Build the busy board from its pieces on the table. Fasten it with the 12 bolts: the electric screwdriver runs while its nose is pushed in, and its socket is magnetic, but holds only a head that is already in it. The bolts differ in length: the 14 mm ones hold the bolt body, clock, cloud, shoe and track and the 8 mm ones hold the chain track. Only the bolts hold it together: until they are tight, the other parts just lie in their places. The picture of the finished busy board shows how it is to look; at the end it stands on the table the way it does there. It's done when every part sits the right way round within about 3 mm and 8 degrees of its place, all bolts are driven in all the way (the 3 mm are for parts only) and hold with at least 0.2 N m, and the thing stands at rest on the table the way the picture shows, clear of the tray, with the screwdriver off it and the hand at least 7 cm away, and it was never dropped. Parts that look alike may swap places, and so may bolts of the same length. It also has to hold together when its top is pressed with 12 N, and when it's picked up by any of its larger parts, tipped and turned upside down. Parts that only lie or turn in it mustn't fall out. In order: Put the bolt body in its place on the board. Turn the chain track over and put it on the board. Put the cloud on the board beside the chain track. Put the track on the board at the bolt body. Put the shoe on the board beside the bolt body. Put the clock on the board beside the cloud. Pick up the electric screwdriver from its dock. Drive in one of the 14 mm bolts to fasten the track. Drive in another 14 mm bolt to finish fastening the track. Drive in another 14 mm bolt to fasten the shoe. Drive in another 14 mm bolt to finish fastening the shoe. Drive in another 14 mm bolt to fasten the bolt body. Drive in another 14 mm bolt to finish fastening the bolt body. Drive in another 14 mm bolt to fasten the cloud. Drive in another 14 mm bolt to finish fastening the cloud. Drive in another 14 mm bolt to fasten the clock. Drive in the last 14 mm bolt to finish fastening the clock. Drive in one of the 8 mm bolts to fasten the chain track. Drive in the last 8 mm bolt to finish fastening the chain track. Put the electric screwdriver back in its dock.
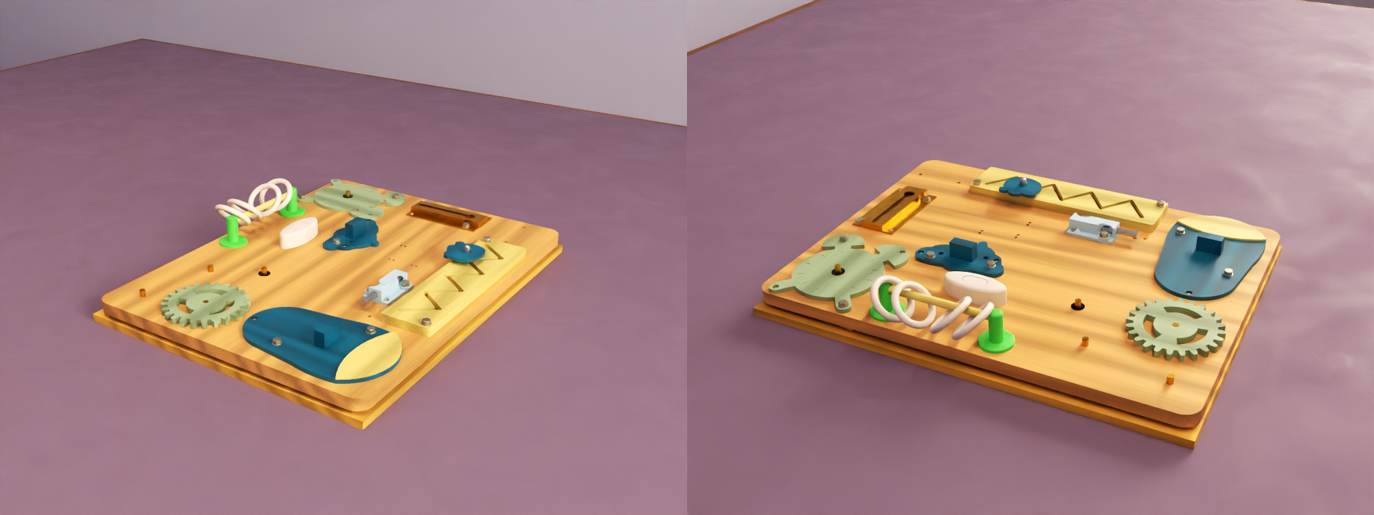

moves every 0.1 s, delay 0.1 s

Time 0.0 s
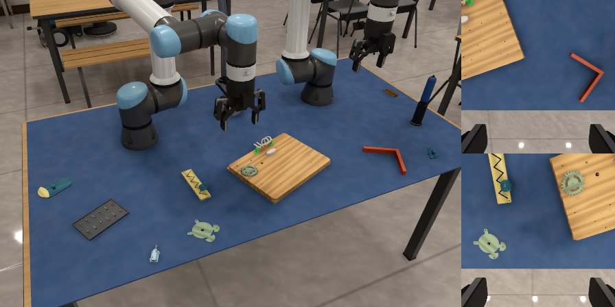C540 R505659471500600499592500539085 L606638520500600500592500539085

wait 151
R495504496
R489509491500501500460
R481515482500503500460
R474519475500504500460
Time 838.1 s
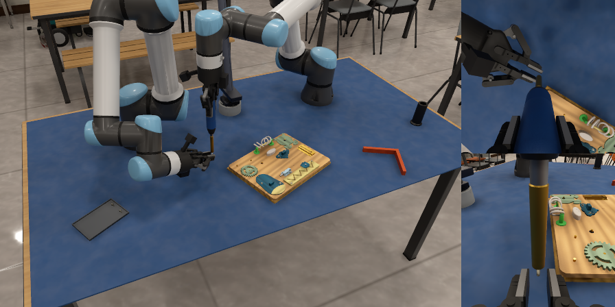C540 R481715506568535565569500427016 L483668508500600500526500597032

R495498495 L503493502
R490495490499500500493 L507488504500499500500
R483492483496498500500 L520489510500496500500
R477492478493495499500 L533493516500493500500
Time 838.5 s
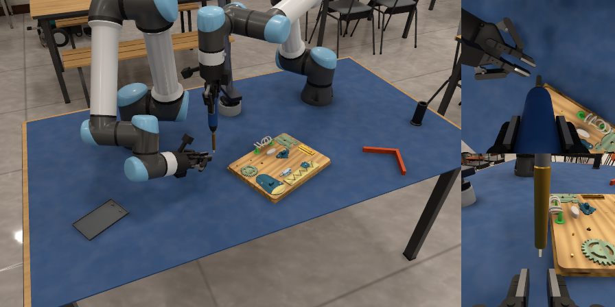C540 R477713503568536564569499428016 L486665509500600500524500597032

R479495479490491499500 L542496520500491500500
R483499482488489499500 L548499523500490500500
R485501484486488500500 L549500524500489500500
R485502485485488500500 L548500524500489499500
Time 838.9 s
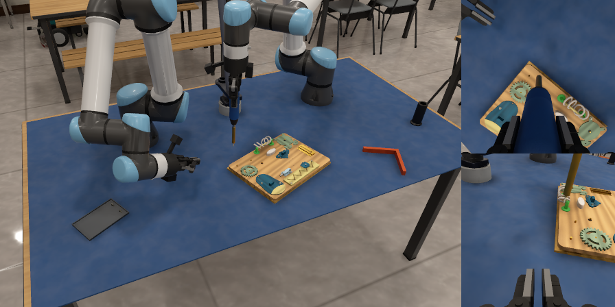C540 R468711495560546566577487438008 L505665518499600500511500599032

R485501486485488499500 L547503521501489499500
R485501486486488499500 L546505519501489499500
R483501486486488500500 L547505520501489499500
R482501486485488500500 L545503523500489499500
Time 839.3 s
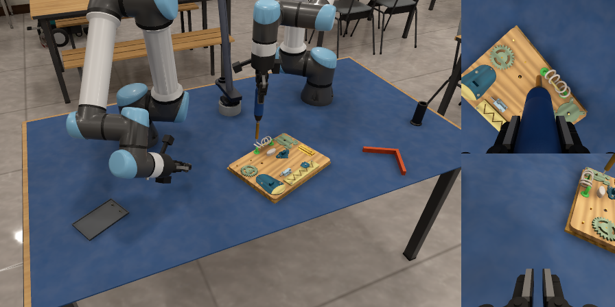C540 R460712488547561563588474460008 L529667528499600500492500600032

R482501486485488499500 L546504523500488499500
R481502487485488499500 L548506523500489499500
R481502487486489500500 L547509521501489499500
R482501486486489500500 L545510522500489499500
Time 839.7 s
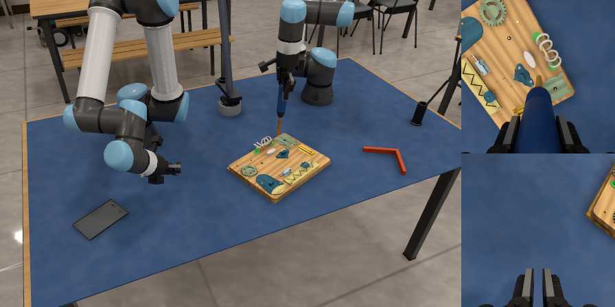C540 R453712482539572557592467480008 L547670536499600500477500597032

R481501487485488500500 L539512521500491499500
R481502488485488499500 L531513518500493499500
R482502489485489499500 L518513510
R482501489485489500500 L507511503
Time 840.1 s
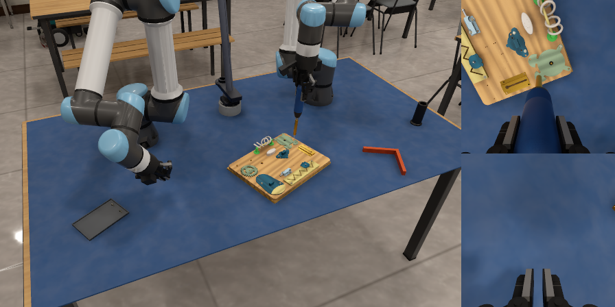C540 R444713477531583546593464504008 L563676544499600500464500593032

R482501488485489500500 L501508499
R481502487485488500500 L500505499
R481504488485488499500
R482504488485489499500
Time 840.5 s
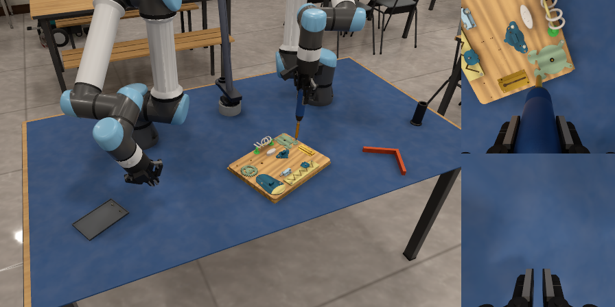C540 R436714471524592531590467528008 L564679544500600500465500594032

R482503488485489500500
R482502488485489500500
R482502488485488499500
R482503489486488499500
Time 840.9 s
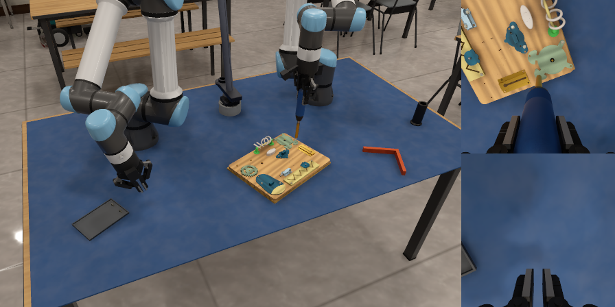C540 R428715466522597514583474549008 L564679544500600500465500594032

R482504488485489500500
R483506488485489500500
R483507488485489499500
R483508488485489499500
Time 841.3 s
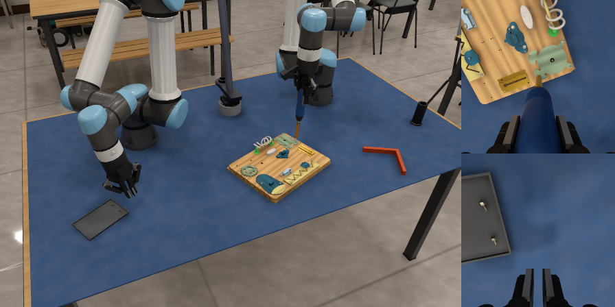C540 R420717461521598497573486567008 L564679544500600500465500594032

R484509489487490499500
R486510491489492500500
R490512494492495500500
R495512497496498500500
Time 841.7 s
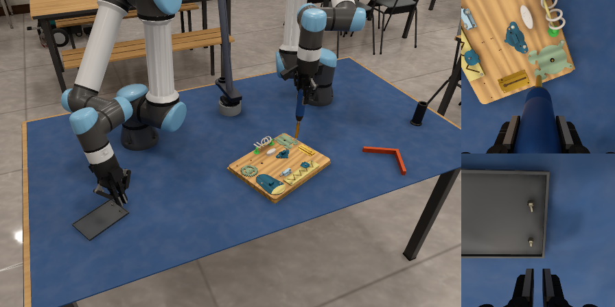C540 R413721457524596483562499578008 L564679544500600500465500594032

R499509498
R500505499499500500500
R500503500
hold
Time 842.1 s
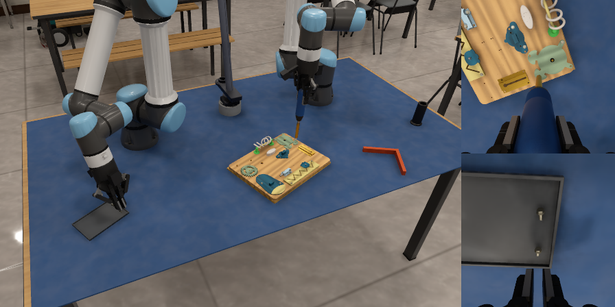C540 R412724456524595481561501579008 L564679544500600500465500594032

hold
hold
hold
hold
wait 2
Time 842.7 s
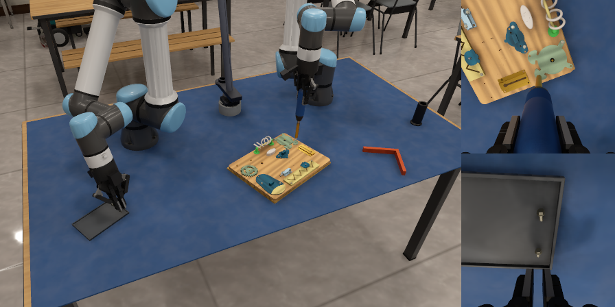C540 R412725456524595480561501579008 L564679544500600500465500594032

hold
hold
hold
hold
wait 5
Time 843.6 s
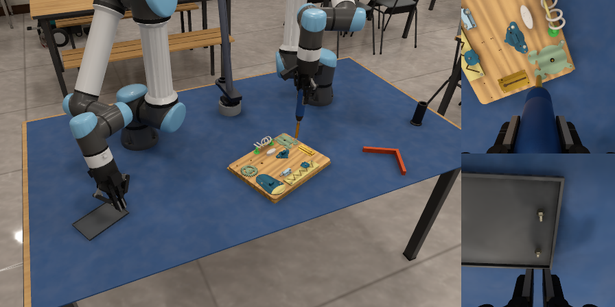C540 R412725456524595481561501579008 L564679544500600500465500594032

hold
hold
hold
hold
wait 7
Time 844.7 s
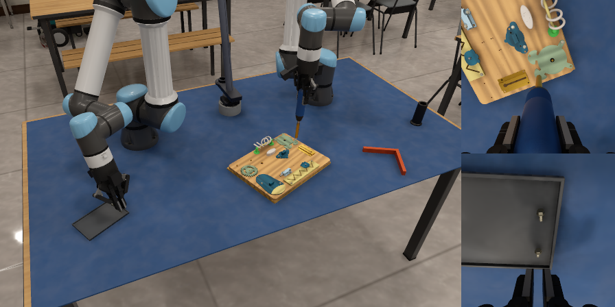C540 R412725456524595481561501579008 L564679544500600500465500594032

hold
hold
hold
hold
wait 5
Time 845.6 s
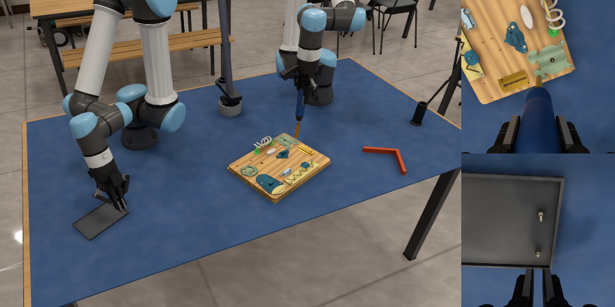C540 R412725456524595481561501579008 L564679544500600500465500594032

hold
hold
hold
hold
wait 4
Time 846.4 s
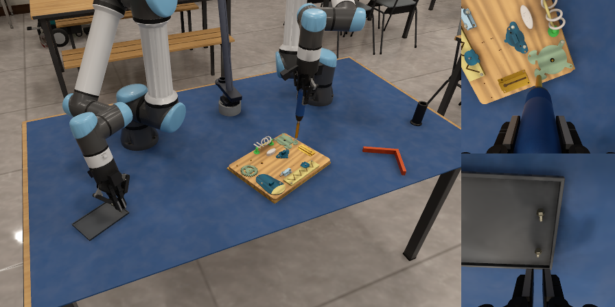C540 R412725456524595481561501579008 L564679544500600500465500594032

hold
hold
hold
hold
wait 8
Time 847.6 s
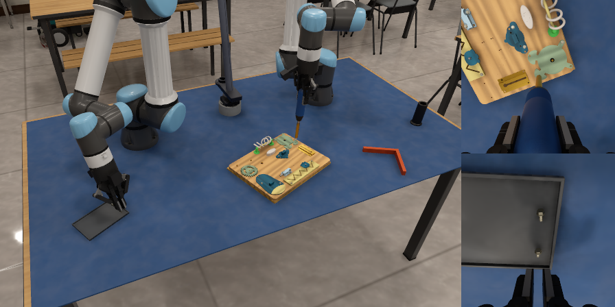C540 R412725456524595481561501579008 L564679544500600500465500594032

hold
hold
hold
hold
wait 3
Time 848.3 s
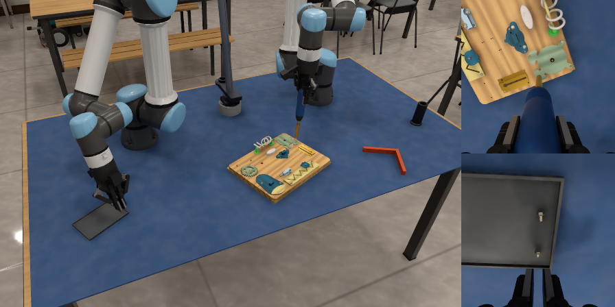C540 R412725456524595481561501579008 L564679544500600500465500594032

hold
hold
hold
hold
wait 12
